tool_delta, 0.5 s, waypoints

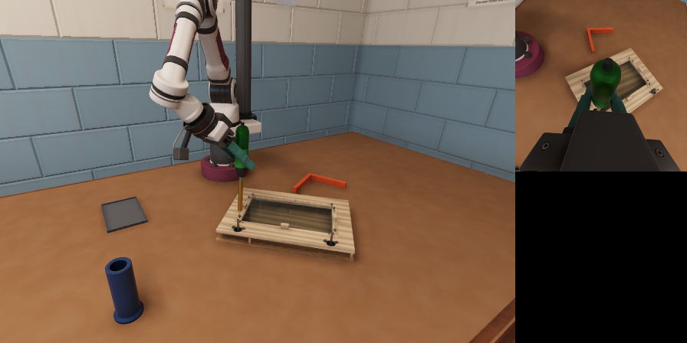R -27 256 628, 54 74 39, 66 -9 -75, 31. Camera 426, 1 40 91, 100 -2 0

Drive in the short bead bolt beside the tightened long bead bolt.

R493501504500500500469
